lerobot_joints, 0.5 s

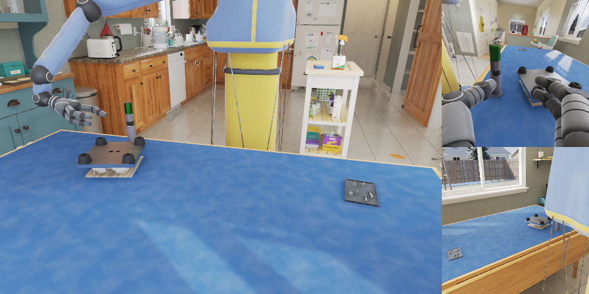R joints 58 68 -99 67 -38 78 100, 632 -539 146, 1 97 -24, 100 0 4, 75, tips 0 -50 176, 15 48 178, -15 48 178. Torso joints 868. Base. Camera 1711 309 522, -89 -25 -38, -26 96 0
{"j1.pos": 58.4, "j2.pos": 67.8, "j3.pos": -99.0, "j4.pos": 67.1, "j5.pos": -38.4, "j6.pos": 78.5, "j7.pos": 99.6, "grip.pos": 50, "thumb_x.pos": 0.0, "thumb_y.pos": -49.9, "thumb_z.pos": 176.4, "index_x.pos": 15.2, "index_y.pos": 48.1, "index_z.pos": 177.9, "middle_x.pos": -15.2, "middle_y.pos": 48.0, "middle_z.pos": 177.7, "t1.pos": 867.6, "forward.pos": 0.0, "left.pos": 0.0, "turn_left.pos": 0.0}

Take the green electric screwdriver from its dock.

{"j1.pos": 39.8, "j2.pos": 70.2, "j3.pos": -80.8, "j4.pos": 72.4, "j5.pos": -32.8, "j6.pos": 82.0, "j7.pos": 104.8, "grip.pos": 50, "thumb_x.pos": 0.0, "thumb_y.pos": -50.1, "thumb_z.pos": 176.4, "index_x.pos": 15.2, "index_y.pos": 48.2, "index_z.pos": 177.9, "middle_x.pos": -15.2, "middle_y.pos": 48.3, "middle_z.pos": 177.8, "t1.pos": 868.5, "forward.pos": 0.0, "left.pos": 0.0, "turn_left.pos": 0.0}
